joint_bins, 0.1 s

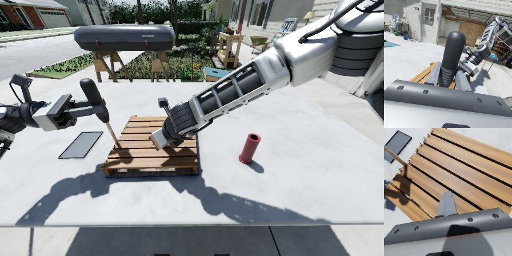R joints 116 3 -125 103 -115 31 75, 453 109 69, 43 45 -78, 73 -69 0, 0. L joints 16 54 4 96 -45 69 -65, 460 272 210, 35 -94 -1, -94 -35 0, 34. Torso joints 281. Base. Head 0 40. Camera 124 0 404, 77 0 -64, 0 -100 0

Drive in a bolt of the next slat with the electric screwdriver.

128 128 128 128 128 128 128 1 128 128 128 128 128 128 128 55 128 128 128 128 128 128
